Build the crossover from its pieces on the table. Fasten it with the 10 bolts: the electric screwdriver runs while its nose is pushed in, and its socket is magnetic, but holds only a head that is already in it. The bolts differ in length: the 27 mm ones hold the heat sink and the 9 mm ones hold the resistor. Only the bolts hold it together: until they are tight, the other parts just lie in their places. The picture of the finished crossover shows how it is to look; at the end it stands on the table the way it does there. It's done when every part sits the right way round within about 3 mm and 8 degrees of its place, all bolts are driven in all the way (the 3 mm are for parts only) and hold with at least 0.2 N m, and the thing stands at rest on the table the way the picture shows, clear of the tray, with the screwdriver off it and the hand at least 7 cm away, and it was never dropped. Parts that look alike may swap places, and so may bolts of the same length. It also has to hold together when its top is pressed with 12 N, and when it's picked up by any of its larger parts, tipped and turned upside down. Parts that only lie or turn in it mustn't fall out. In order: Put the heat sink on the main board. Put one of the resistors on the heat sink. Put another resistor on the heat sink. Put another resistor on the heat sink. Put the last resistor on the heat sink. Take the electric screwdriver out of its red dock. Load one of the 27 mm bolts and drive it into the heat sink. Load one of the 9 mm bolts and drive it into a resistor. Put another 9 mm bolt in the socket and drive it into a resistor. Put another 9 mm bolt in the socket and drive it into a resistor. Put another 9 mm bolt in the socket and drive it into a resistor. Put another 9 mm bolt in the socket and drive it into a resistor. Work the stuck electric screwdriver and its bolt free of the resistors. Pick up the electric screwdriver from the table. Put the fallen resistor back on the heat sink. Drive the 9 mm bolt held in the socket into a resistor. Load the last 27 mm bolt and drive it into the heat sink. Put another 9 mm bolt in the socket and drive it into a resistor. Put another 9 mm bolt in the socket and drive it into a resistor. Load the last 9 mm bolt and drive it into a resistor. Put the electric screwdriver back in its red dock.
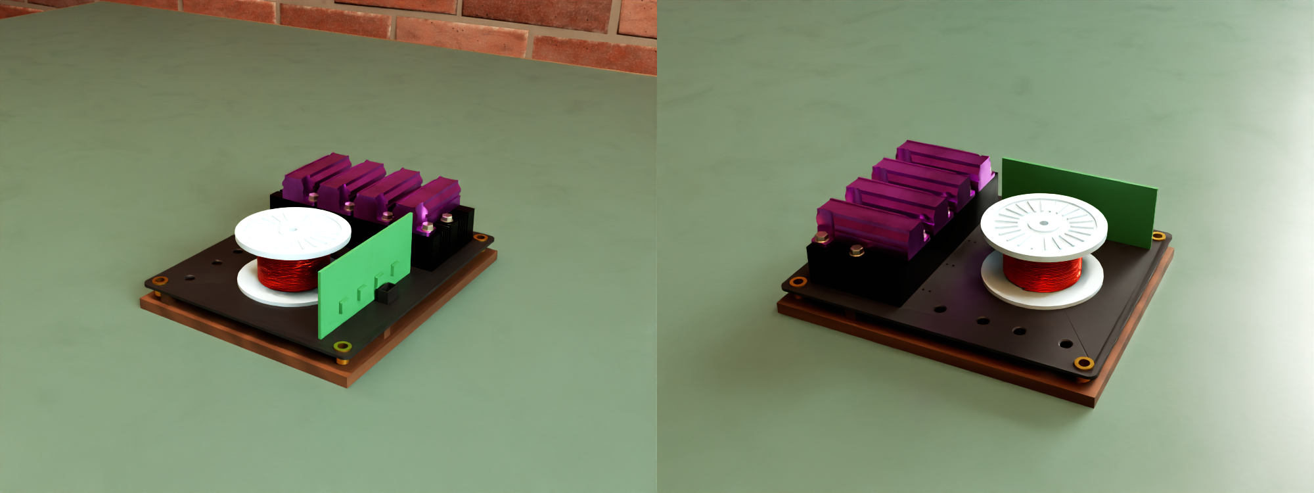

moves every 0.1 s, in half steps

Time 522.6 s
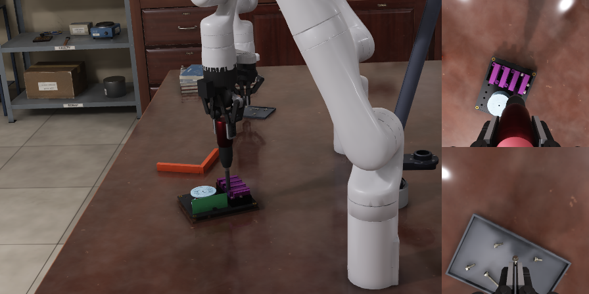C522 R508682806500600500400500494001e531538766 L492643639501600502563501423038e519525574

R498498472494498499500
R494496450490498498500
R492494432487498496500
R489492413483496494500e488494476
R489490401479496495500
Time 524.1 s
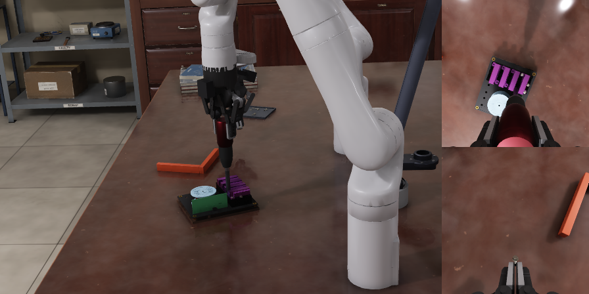C522 R501676739514589456402506482001e523537756 L492643639501600502563501423038e519525574

R486492393477496497500
R488492395477496495500
R490490394477496495500
R490490392475498498500e471520496
R490490392475498498500
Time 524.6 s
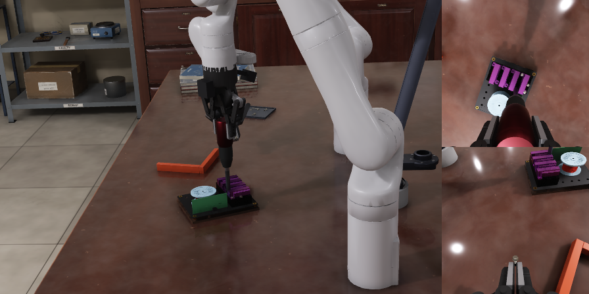C522 R497673709519576438403505477001e516542754 L492643639501600502563501423038e519525574

R488490393477498497500
R488492395477498497500
R490494394478498499500
R490492396476498500500
R490490396477498497500e457542494
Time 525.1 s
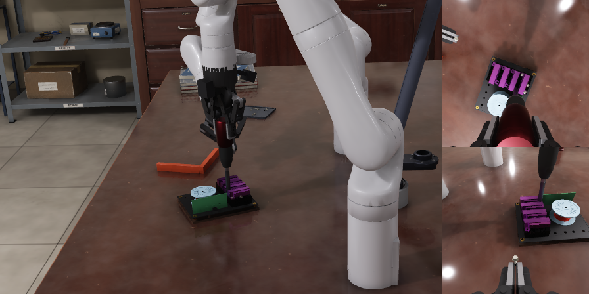C522 R495671680523562425404503473001e506550754 L492643639501600502563501423038e519525574

R491496404480498499500
R495502412482498499500
R497512430486500500500
R500518445492500499500e468536491
R501520467496502501500
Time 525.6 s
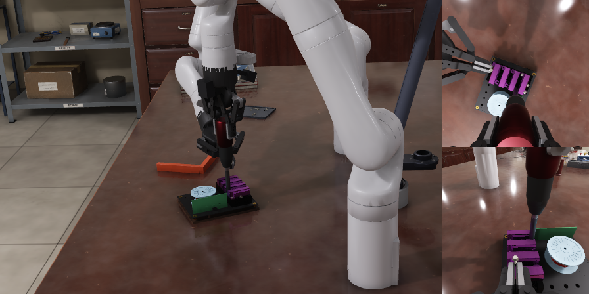C522 R494672659525550417404501471001e495561751 L492643639501600502563501423038e519525574

R504518483
R503514495
R500508500
hold
hold
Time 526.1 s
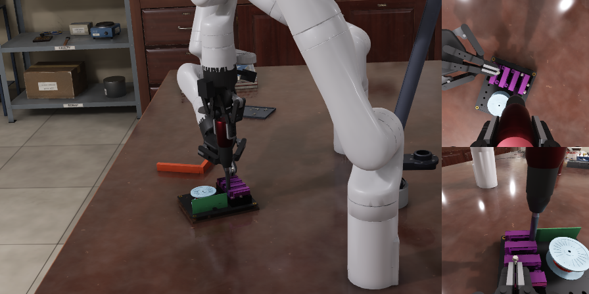C522 R494675657524550417404500472001e493564752 L492643639501600502563501423038e519525574

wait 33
L500514498
L502510498
L502500498
L502490500
L500476498
L500460498
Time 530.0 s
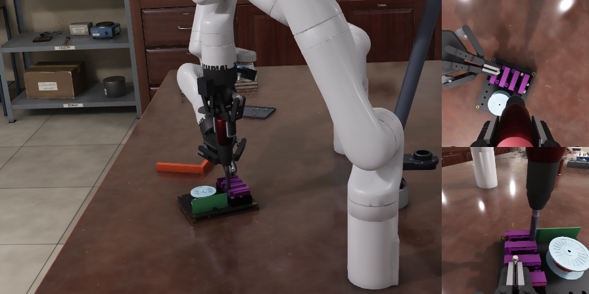C522 R494675657524550417404500472001e493564752 L492642639501600502563501423038e520524574

R498496502 L499438504
R497490507 L502434516502500502500
R496482513500498500500 L508428527507500505500
R493480523502496498500 L512424539509500507500
R491486536503492495500 L515434556511500508500
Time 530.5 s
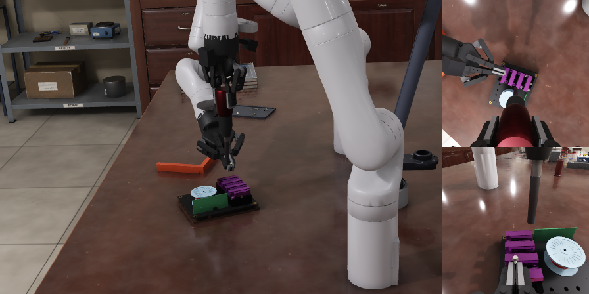C522 R493672660525550417404500471001e496561752 L494624644499600506563506423038e527521570

R491494548505488491500 L517450570516500512500
R490504556506482489500 L520476578518500513500
R489512562508480487500 L518500578518500513500
R490518564508478485500e473530480 L517528572516502512500
R488520565508478485500 L514544563516502510500
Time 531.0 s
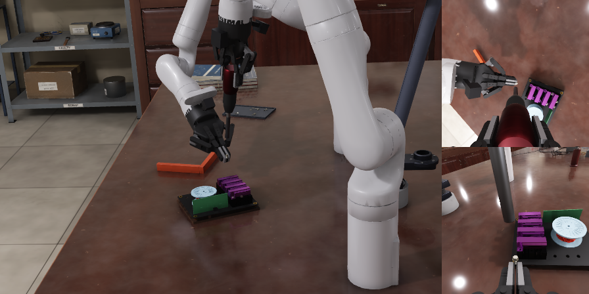C522 R490673675541552425410511459001e493563749 L498620663488597520562523425038e530521575

R490520554508480487500 L507552547513500508500
R493518546508484489500 L501552534509500507500e487510522
R497512531505488493500 L499544522
R499508518503490495500 L498530514502500502500
L497520509
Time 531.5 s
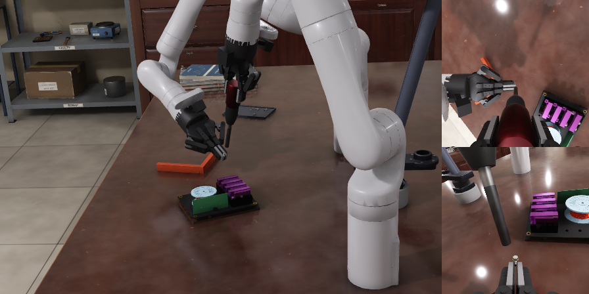C522 R489676685554552433417520449001e488570747 L499631671484595526560531426038e527523581

L498514502
R500500500
hold
hold
R500500500
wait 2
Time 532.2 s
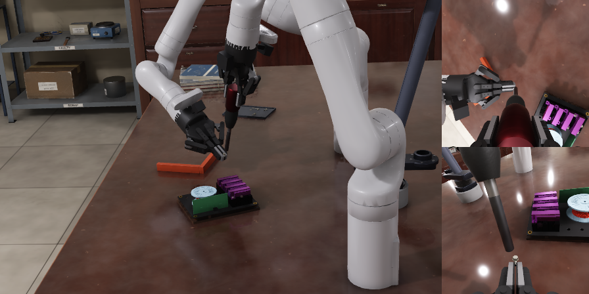C522 R489676686555552435418521448001e488570746 L499634672483595526560531427038e527524582

L500498500502500502500
hold
hold
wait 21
R502496500
R504492497
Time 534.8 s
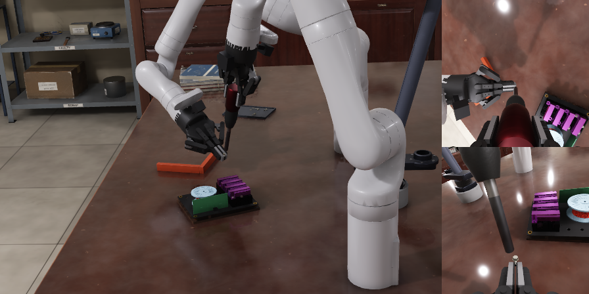C522 R489676686555552435418521448001e488570746 L499634672483595527560532427038e527523581

R504488497
R501488496
R499490496
R500492498
R502494500
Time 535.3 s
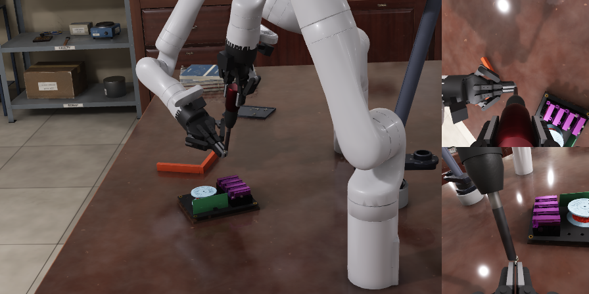C522 R489674685555552435418521448001e489568746 L499634672483595527560532427038e527523581

R504494501
R506496501
R506496501
R504496501496498503500 L498502500498508502500
R502496500491496509500 L498500502495524507500
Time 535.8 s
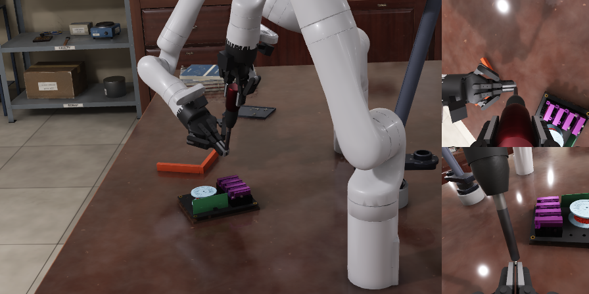C522 R490673686555552435418520447001e490567746 L499633672483595527559532425038e527523581

R498498498486494516500 L498502500493534509500
R497498496485492519500 L498502498494536511500
R497496496486492516500 L498502498494538511500
R500496498490494512500 L500504500492538511500
R500496498493496509500 L498504500492538511500
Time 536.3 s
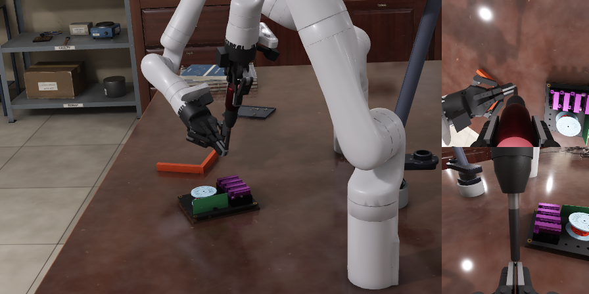C522 R490673685551553432419502441001e492566751 L499633672484595527528530409038e524524580

L500504500492538511500e482508501
R500496500498500500500 L498504500494538511500
L498504500494536511500
L498504500494536511500
L498504500491538509500
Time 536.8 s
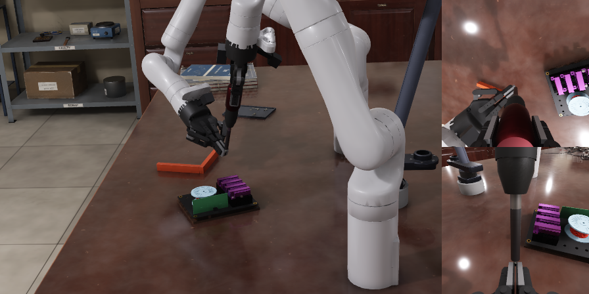C522 R489673685550553432419500441001e492566752 L499633672483595526493525403038e521525580

L498504500491538509500
L498504498494538511500
L500504498494538511500
L498502500493538509500
L498504500493528509500
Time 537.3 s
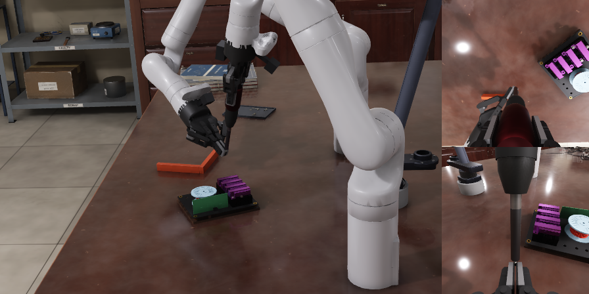C522 R489673685550553432419500441001e492566752 L499633672484595525461517410038e517527579

L498504500497514505500
hold
L498504500500500500500
hold
hold
